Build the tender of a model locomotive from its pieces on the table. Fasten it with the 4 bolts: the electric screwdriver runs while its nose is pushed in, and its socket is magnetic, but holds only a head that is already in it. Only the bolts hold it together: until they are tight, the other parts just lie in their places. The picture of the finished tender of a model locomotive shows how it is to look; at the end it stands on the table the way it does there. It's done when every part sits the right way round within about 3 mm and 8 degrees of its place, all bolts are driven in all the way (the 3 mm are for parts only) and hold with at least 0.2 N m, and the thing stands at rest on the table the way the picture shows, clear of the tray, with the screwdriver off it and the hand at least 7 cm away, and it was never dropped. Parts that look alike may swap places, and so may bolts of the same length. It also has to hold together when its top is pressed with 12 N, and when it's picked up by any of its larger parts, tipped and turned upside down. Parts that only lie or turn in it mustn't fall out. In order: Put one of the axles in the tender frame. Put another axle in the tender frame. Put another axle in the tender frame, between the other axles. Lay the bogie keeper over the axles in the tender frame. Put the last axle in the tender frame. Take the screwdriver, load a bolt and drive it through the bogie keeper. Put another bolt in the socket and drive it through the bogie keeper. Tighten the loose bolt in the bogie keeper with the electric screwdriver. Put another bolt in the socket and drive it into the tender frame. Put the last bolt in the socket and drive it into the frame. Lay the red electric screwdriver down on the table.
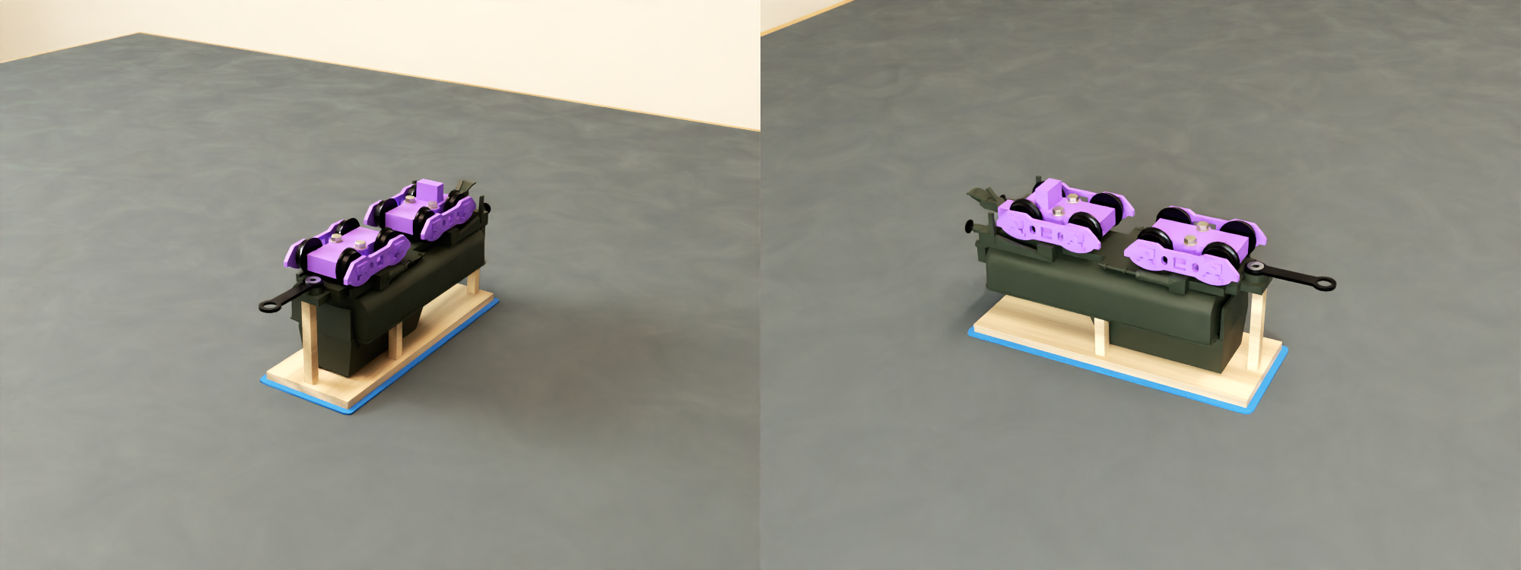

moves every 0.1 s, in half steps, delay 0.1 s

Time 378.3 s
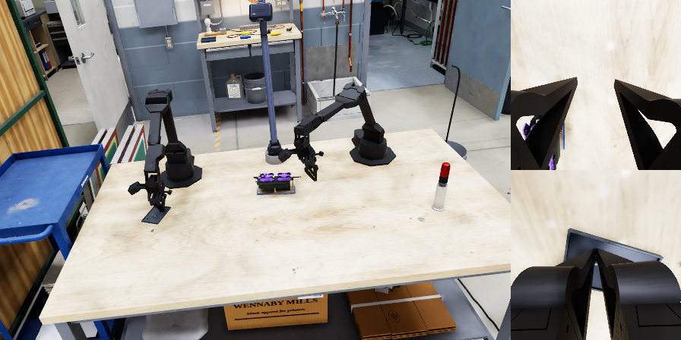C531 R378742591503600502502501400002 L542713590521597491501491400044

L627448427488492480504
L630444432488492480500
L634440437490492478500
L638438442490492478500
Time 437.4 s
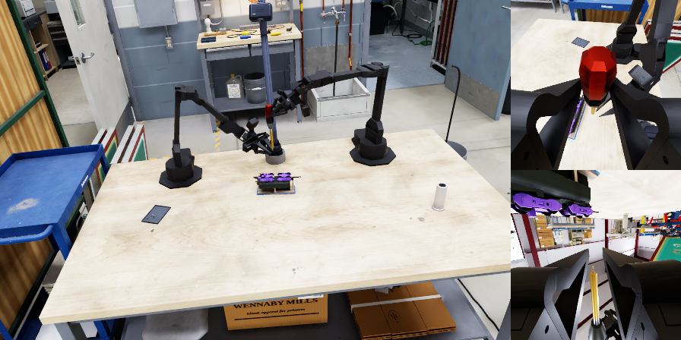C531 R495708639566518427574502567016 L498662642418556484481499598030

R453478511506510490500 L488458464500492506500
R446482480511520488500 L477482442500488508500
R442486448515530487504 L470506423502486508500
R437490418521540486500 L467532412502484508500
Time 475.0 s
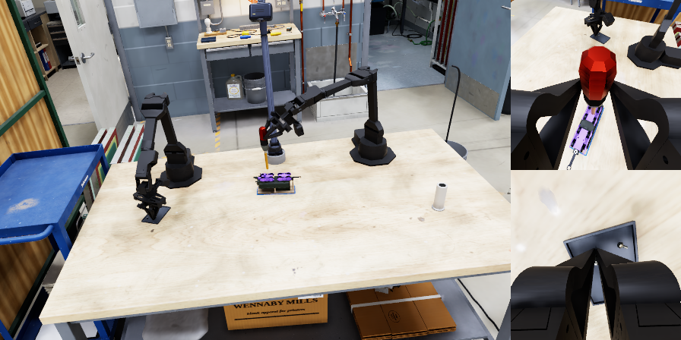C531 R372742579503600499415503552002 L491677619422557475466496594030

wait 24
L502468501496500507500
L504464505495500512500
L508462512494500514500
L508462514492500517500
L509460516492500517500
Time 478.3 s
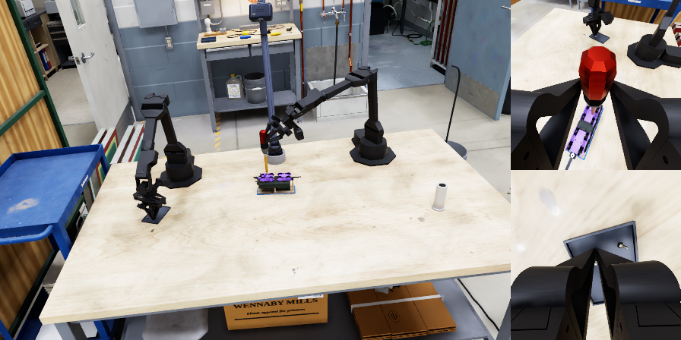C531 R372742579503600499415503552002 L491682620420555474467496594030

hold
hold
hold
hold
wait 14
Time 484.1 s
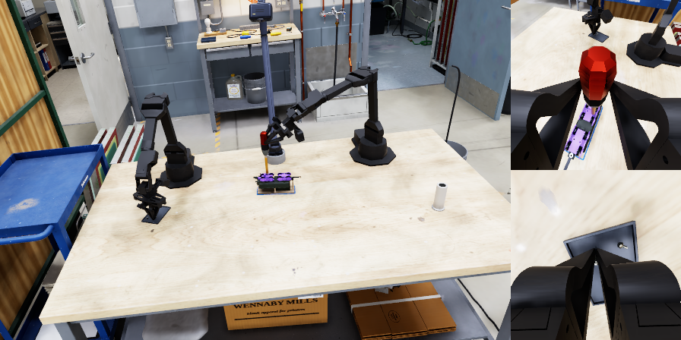C531 R372742579503600499415503552002 L491683621420554475467495594030

hold
hold
hold
hold
hold
hold
hold
hold
R508506498500500500500
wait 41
L506462498
L506458498
L506454498
L504452499
L501450498
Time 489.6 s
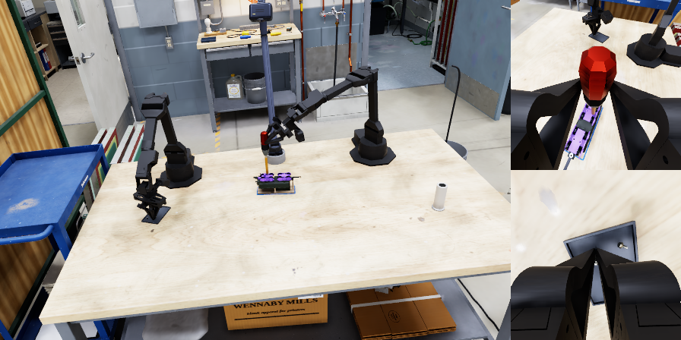C531 R372742579502600499415502552002 L492683621420554474467495594030

L499448496
hold
hold
L499454496
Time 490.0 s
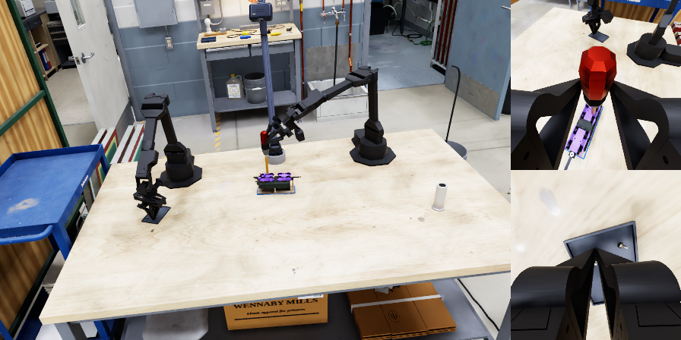C531 R372742579502600499415502552002 L492683621420555475467496594030

L499456496496498509500
hold
hold
hold
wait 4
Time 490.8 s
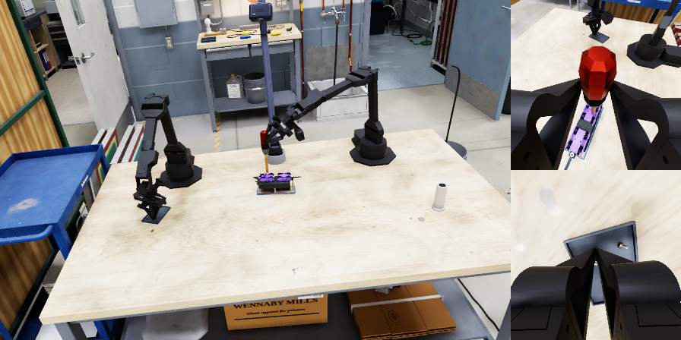C531 R372742579502600499415502552002 L491682620420554474467496594030

hold
hold
hold
hold
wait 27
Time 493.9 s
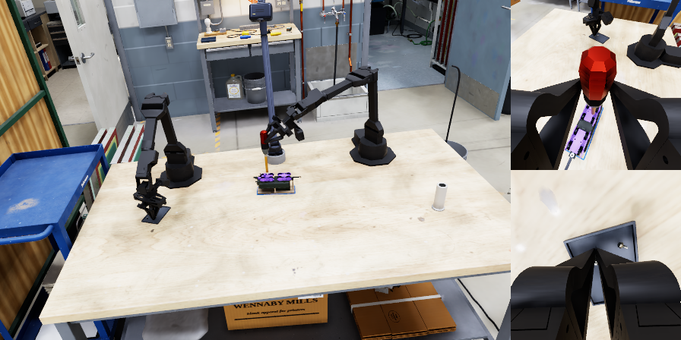C531 R372742579502600499415502552002 L491682620420554474467496594030

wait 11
L502462499
L504464499
L504468499
L506470498
L506474500
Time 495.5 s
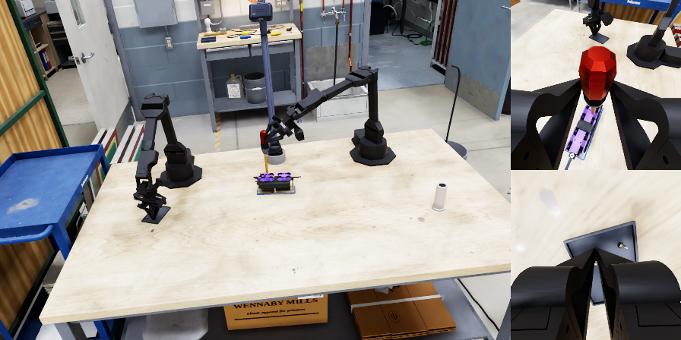C531 R372742579502600499415502552002 L491682620420554474467496594030

L506474500
L506474498
L504472499
L504472499
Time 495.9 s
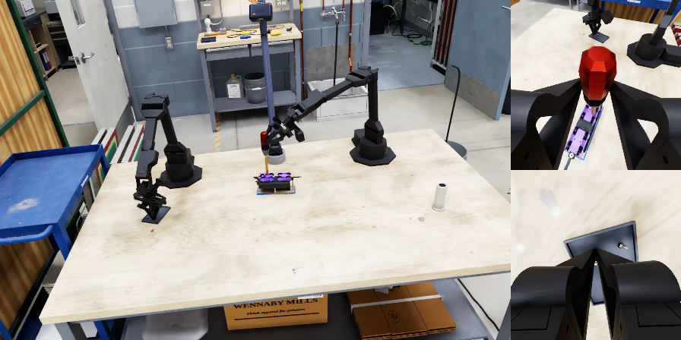C531 R372742579502600499415502552002 L492683621420554474467496594030

hold
hold
L504470499
hold
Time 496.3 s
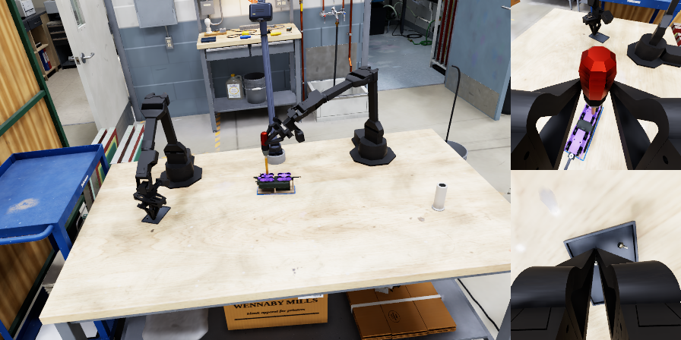C531 R372742579502600499415502552002 L492684620420554474467496594030

hold
hold
hold
hold
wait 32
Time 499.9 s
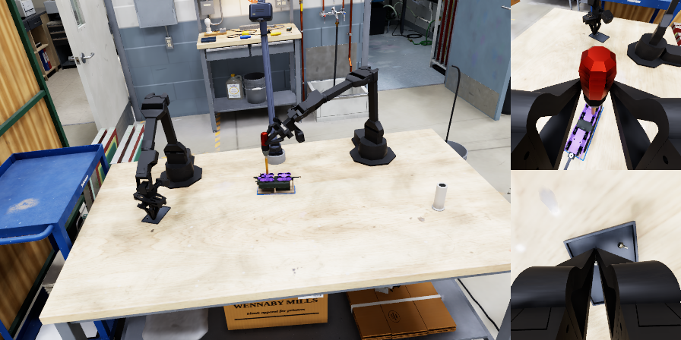C531 R372742579502600499415502552002 L492684620420554474467496594030

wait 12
L503470497
L503472497
L503476497
L503478495
L503480495
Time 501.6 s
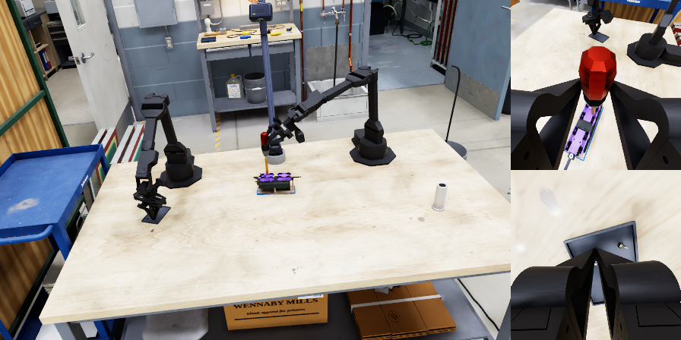C531 R372742579502600499415502552002 L492684621419553474467496594030

hold
hold
hold
hold
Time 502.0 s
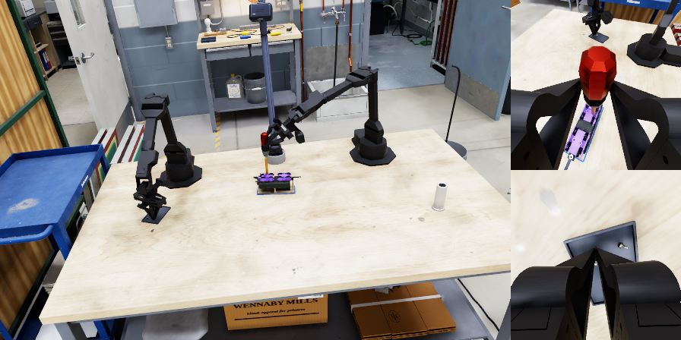C531 R372742579502600499415502552002 L492685620419553474467496594030

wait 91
L503480495495500504500
L507482490492500500500
L509486493494502500500
L505488503498502499500
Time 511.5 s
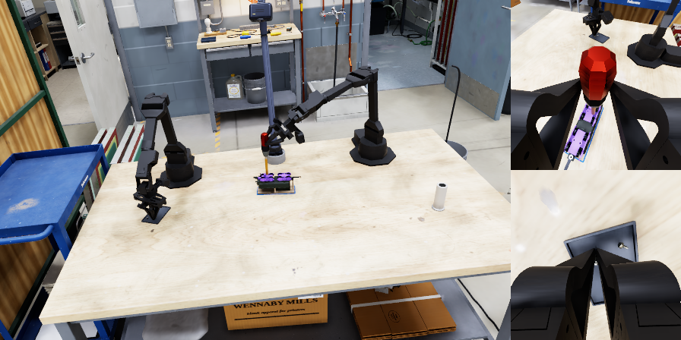C531 R372742579502600499415502552002 L492685620419553474466495594030

L502490508498504501500
L500488506
L501488502498502501500
L505490496496500501500
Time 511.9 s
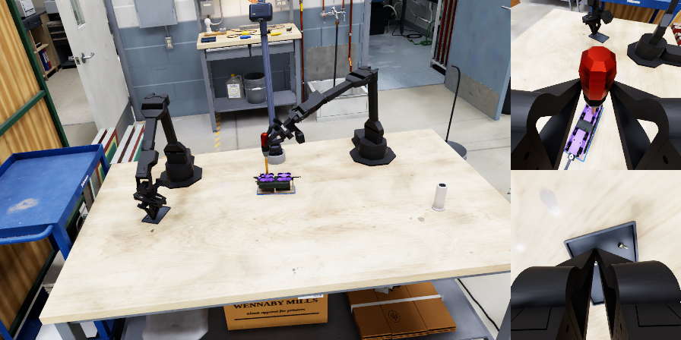C531 R372742579502600499415502552002 L492685620419553474467496594030

L507490496496500499500
L506490498498500501500
L504492499
L502492501
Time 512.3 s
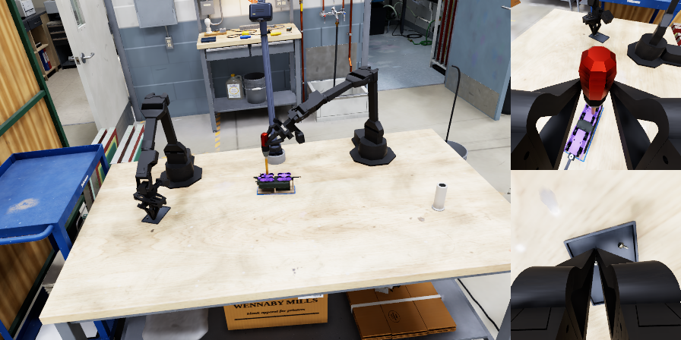C531 R372742579502600499415502552002 L492685620419553474467496594030

L502494501498502499500
L502498501
L502500501
L502502501
L502504501499502496500
L502506501
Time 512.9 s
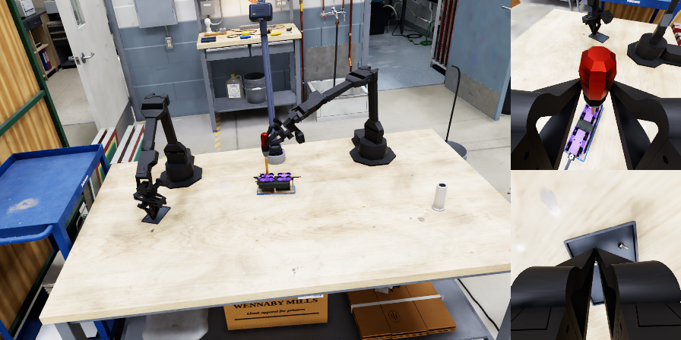C531 R372742579502600499415502552002 L492685620419553474467496594030

L502508499
L502510499
L502512499
hold
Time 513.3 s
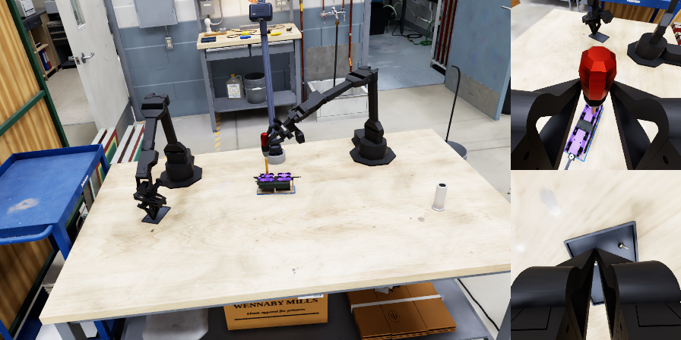C531 R372742579502600499415502552002 L492685621419553474467496594030

L502514499501502496500
hold
L502516499
L504516499
L504518499500500494500
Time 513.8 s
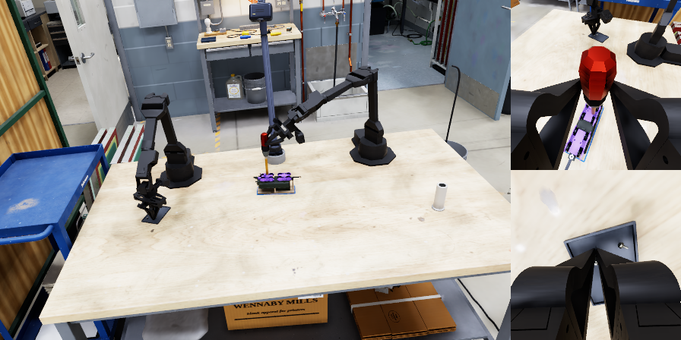C531 R372742579502600499415502552002 L492685621419553474468497595030

hold
L504520499
L504520501500502494500
hold
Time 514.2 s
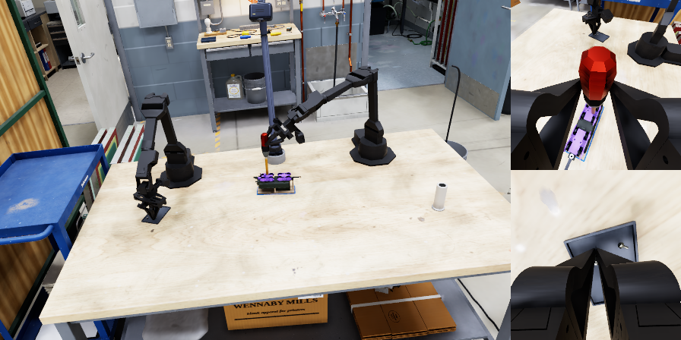C531 R372742579502600499415502552002 L492685621420553474467496594030

L504522499
hold
L504524499
L504510499
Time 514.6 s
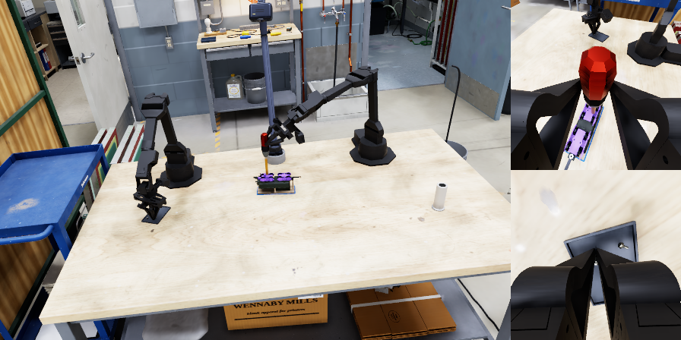C531 R372742579502600499415502552002 L492685621420553474467497595030

L506482498498500501500
L506452498498500507500
L506424500495500512500
L506402500494498516500
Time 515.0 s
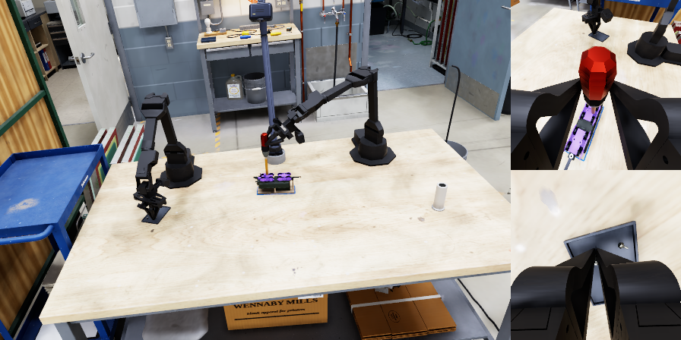C531 R372742579502600499415502552002 L492685621420554474467496594030

L506386500
L507374502
L507370504492500517500
L510376506
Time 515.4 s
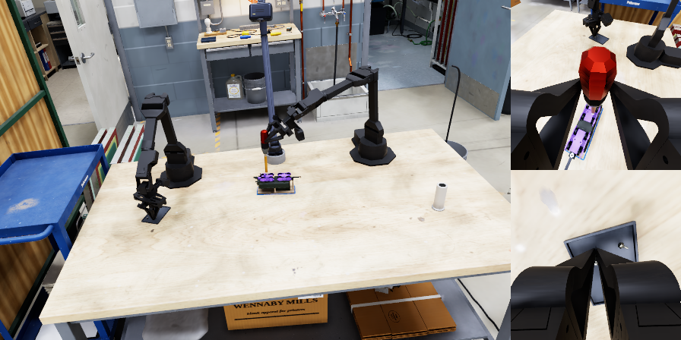C531 R372742579502600499415502552002 L492680621419553474467495594030

L512384505
L511394503
hold
hold
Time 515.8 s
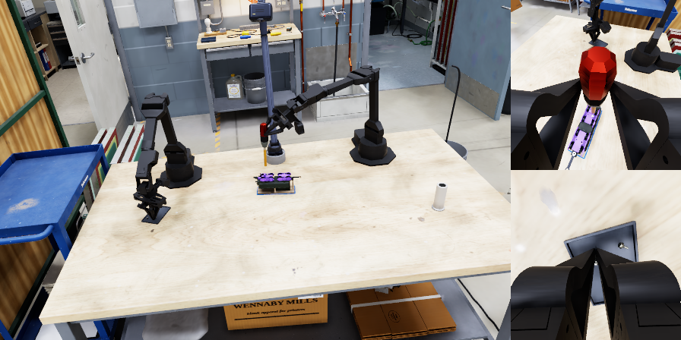C531 R372742579502600499415502552002 L492673621419553474467496594030

L513424501
hold
hold
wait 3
L511428503
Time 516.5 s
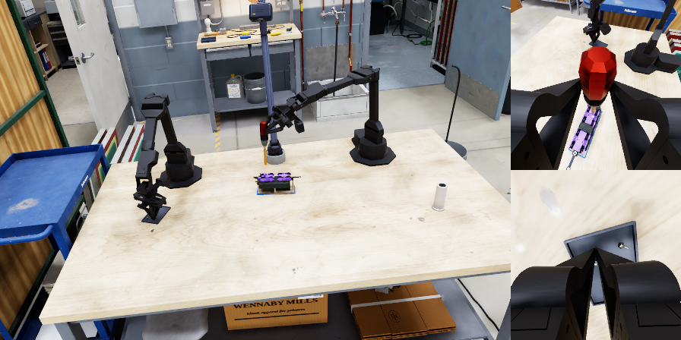C531 R372742579502600499415502552002 L492672621419553474467496594030

hold
hold
hold
L511428503
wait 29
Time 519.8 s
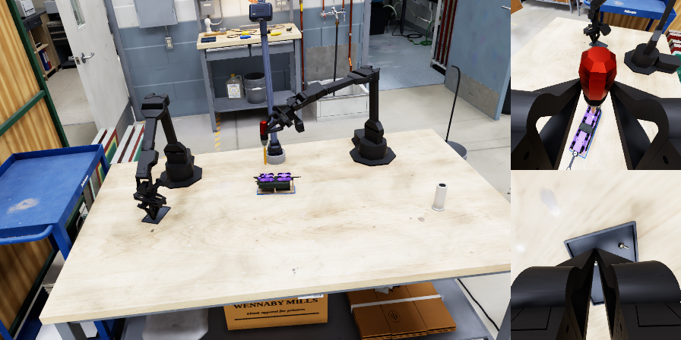C531 R372742579502600499415502552002 L492671621419552474467496594030

hold
hold
hold
hold
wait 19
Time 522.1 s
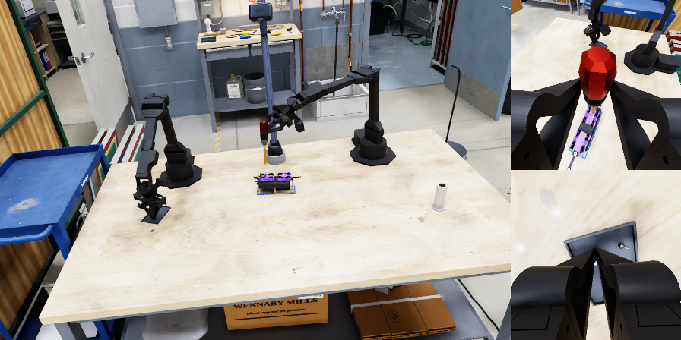C531 R372742579502600499415502552002 L492671621419552474467496594030

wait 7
R506502498 L511440503
R502486493496500499500 L510458499496498509500
R501468489494500500500 L508472498498498507500
R503450487492496502500 L508476498
R507432488493488504500
R519422486493472512500
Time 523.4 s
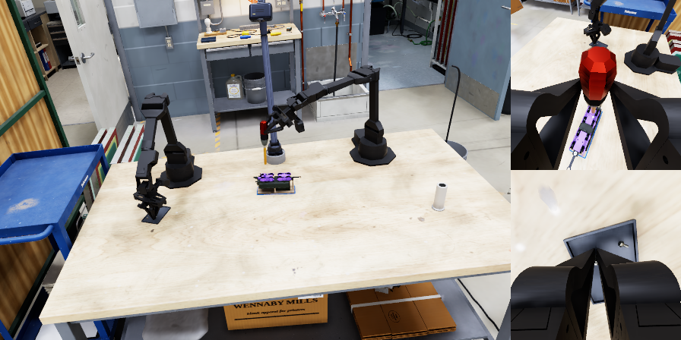C531 R373741579503600500414502552002 L492671621419552474467496594030

R534426495497452518500
R553440504501428527500
R567454510505410534500
R576460510505396540500
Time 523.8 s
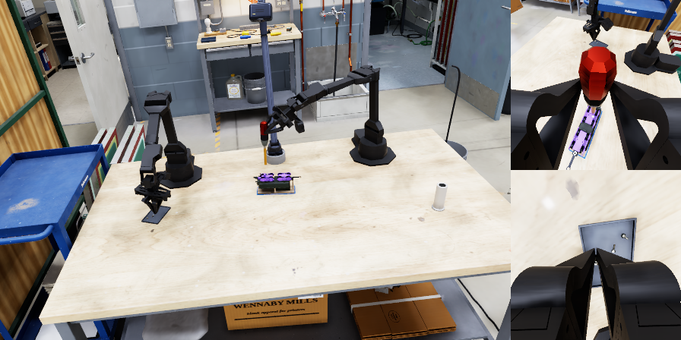C531 R378734580493600502404493527002 L492672621419552474467495594030

R581462508507388546500
R584460503505382548500
R587456498503382549500
R593452497500382550500
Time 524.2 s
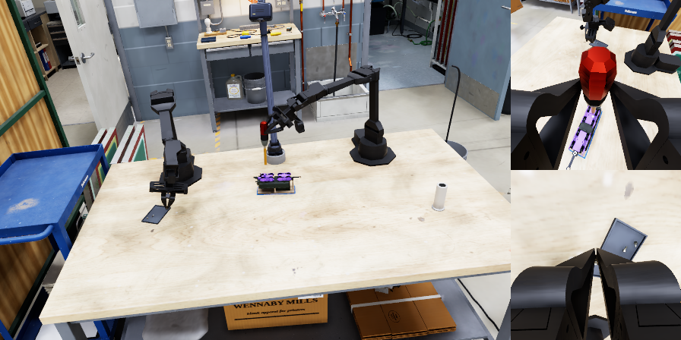C531 R390731582469595497410470468002 L492672621419552474467495594030

R597450498498382551500
R604454500496384553500
R611458502497384555500
R618460506495386555500 L504466499
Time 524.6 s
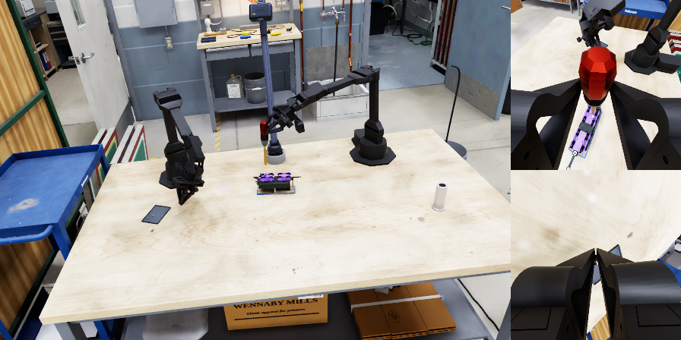C531 R402727582454586478449454427002 L492672621419552474467495594030

R626462510493386556500
R630464517489390555500
R635464522486394554500
R636460532484400552500
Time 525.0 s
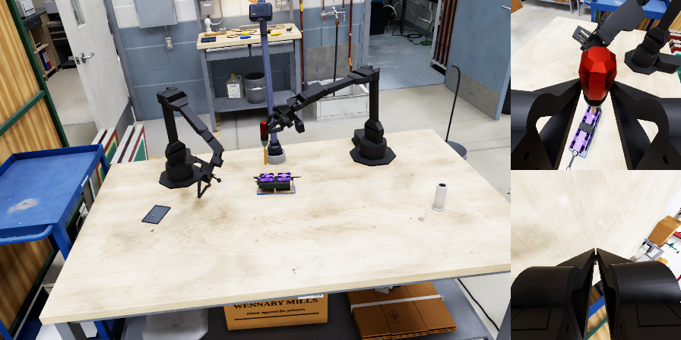C531 R421721583455571446515446417002 L492672620419552474467496594030

R634460541481404549500
R631460552478410546500 L504468499
R629462561477412542500
R626466570474416541500 L504468501496500507500
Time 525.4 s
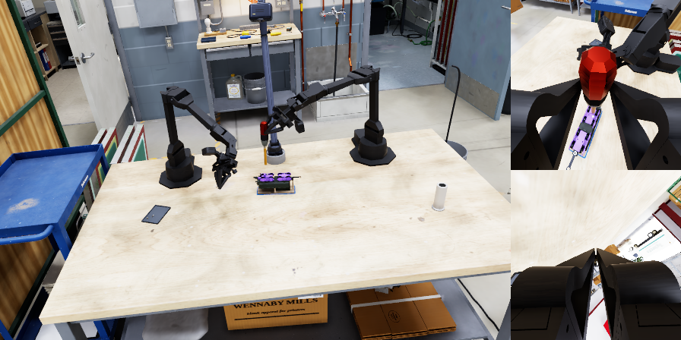C531 R444715590477553418571452449002 L492672620419552474467496594030

R620470578474420539500
R614474588472422535500
R608478596472424533500 L505462503
R602480604469426531500 L506442515494502510500
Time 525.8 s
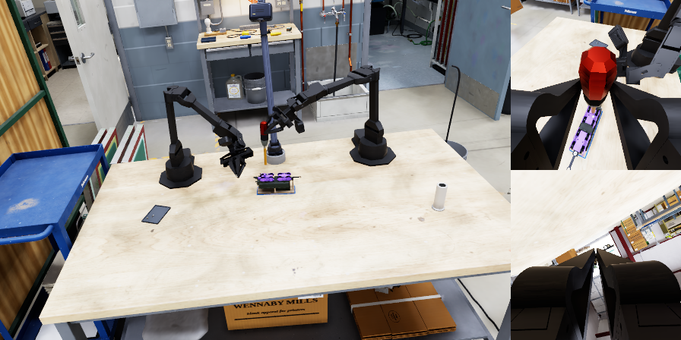C531 R462710602506539408593464491002 L492672621419552474467496594030

R597484610469428530500 L509418531495506512500
R591486616468430528500 L514400556495510512500
R584486620470432525500 L521384575495514512500
R575492620471436523500 L527386590497516511500
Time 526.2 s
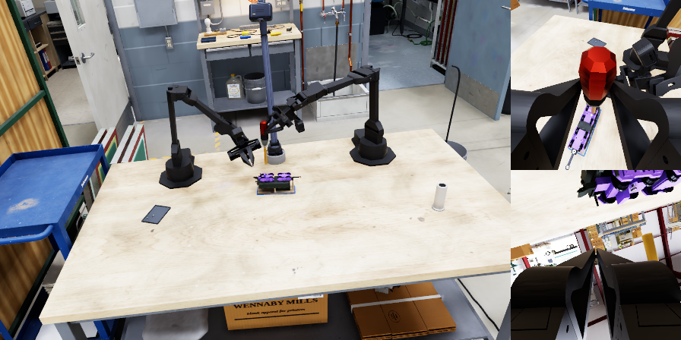C531 R475708616532529410594479526002 L492671623419554476469496595030

R570496615472440520500 L532402593496518509500
R565496596477450515500 L530418583498516507500
R561494570482462509500 L525434568498512507500
R551496533488476503500 L519448545496508509500
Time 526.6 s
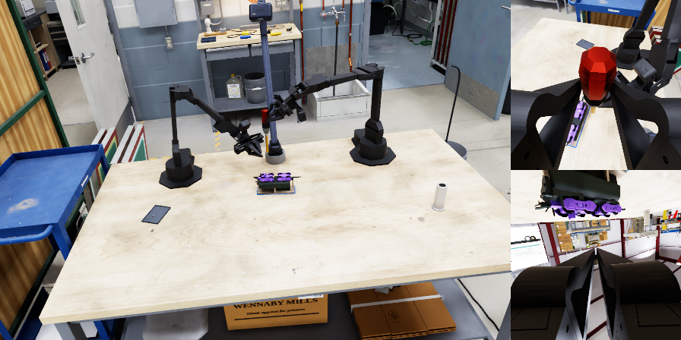C531 R486707634556522420582495557002 L494664635418554484478495597030

R545496504 L514456527
R535496490 L510466514496502509500
R525496485 L508470508
R514492492 L508468506498500509500
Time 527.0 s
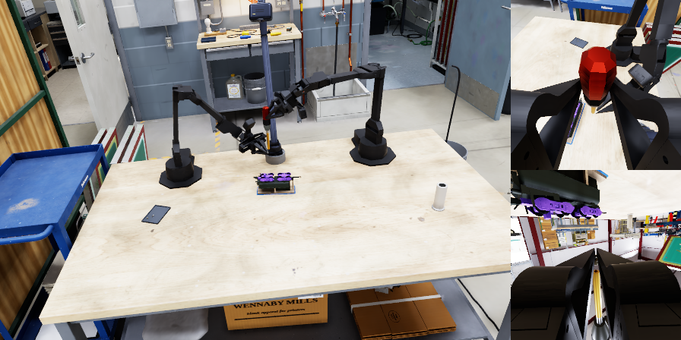C531 R492708637564520425576500565002 L495664640418555486481495598030

R507490496
R506488498
hold
hold
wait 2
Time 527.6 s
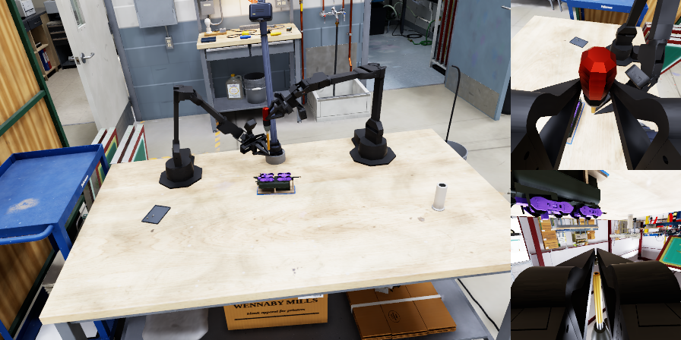C531 R493708636564520425576500565002 L495665640418555487481495598030

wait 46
R502486499 L507464504
L507466504
L507470504
L507472504
L509474502
L509476502
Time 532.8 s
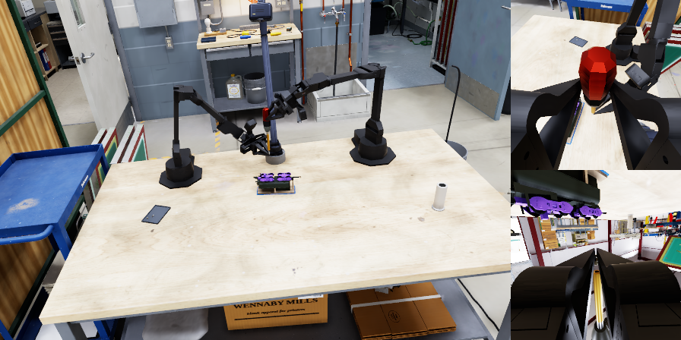C531 R493708636564520425576500565002 L495666640418555487481495598030

L509476502
L509474502
L508472500
L508470500
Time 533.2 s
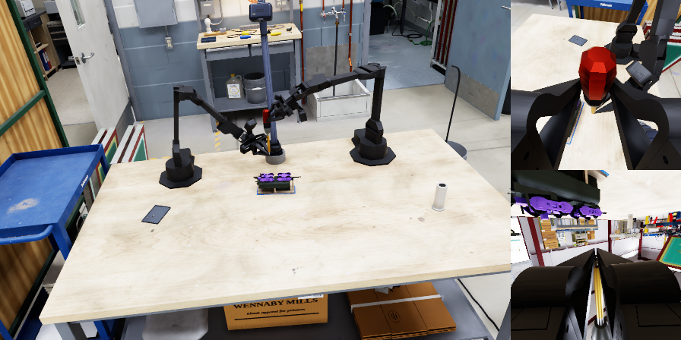C531 R493708636564520425576500565002 L495667640418556487481495598030

R504486499
R504484501 L508472500496500507500
R504480501498498494500 L508476500497500505500
L508478500497500503500
R507478502496498493500 L506482500
hold
L506482500
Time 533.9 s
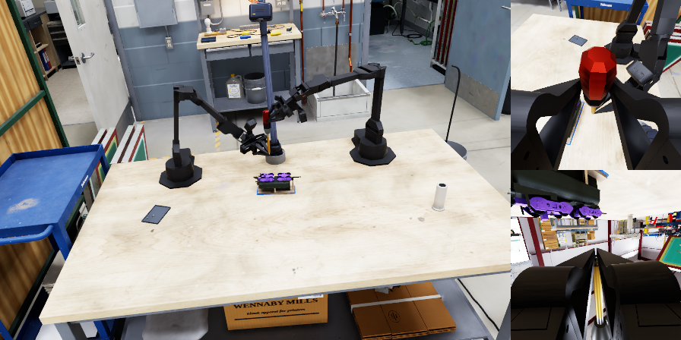C531 R493708636564520426576500565002 L495668640418555487481495598030

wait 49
R507476502 L504478501
R509474502 L504476501
R508474500498498492500 L506476500
L506476500
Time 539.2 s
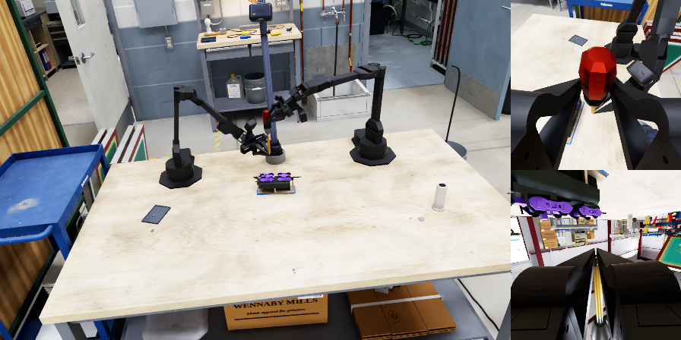C531 R493708636564519426576500565002 L495668640418556487481495598030

R506476498 L506476498495500504500
R506476498498500492500 L506478498
L507478496
R504478499
hold
L507478494
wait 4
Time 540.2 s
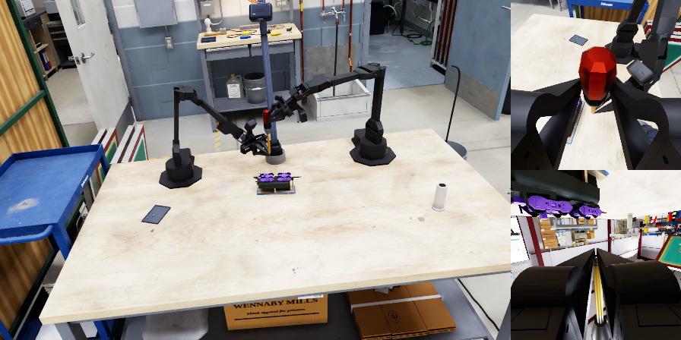C531 R493708635564519426576500565002 L495668640418556487481495598030

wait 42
R504476501 L505482496
R509472504496496493500 L506488498496500501500
R512468505493496491500 L506492500
R512466505 L506494500498500499500
R512462505491494490500 L507496502
R514458504490494488500 L505500503498502499500
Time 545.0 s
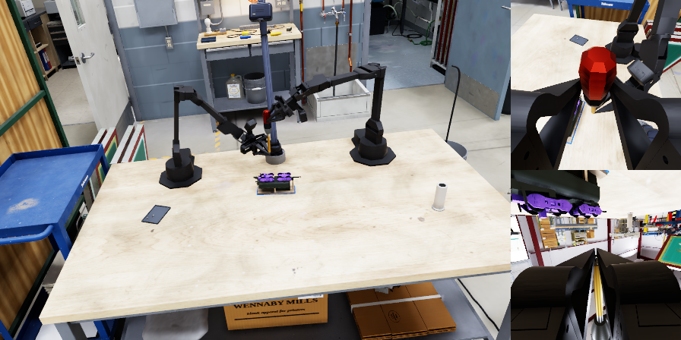C531 R493708635564518426576500565002 L495668640418556486481496598030

R514456504488494489500 L505500505498502499500
R511458503 L504498507499502498500
R511460503491496490500 L503498510
hold
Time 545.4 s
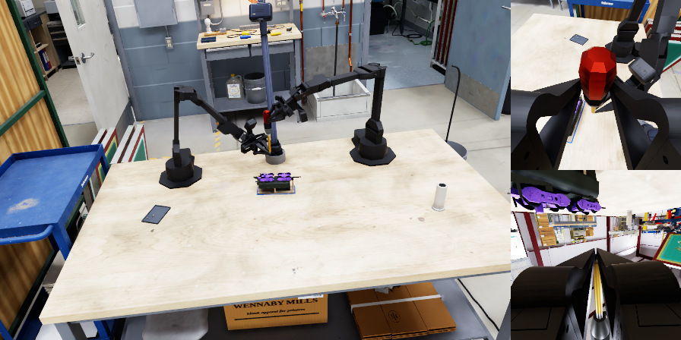C531 R494706635565516426575501566002 L496668640418556486481496598030

R509462504 L500500508502502499500
hold
R507466504495498491504 L500500508
R507470502 L500496506502500501500
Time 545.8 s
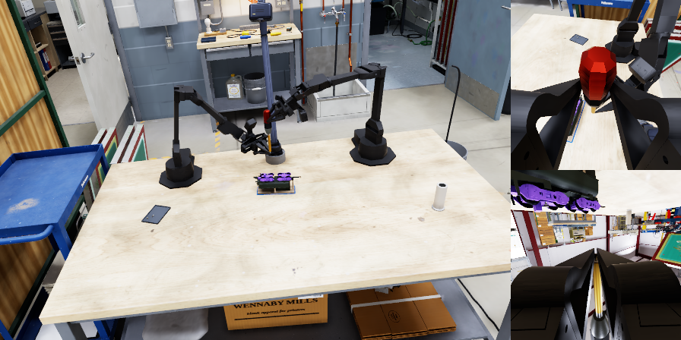C531 R494706635566515426575501566002 L496668640418556486481497598030

R504474501498500492500 L500494506503500503500
R502478499498500494500 L498490507
R502480499 L498488507
R504478499498500494500 L500488506503500503500
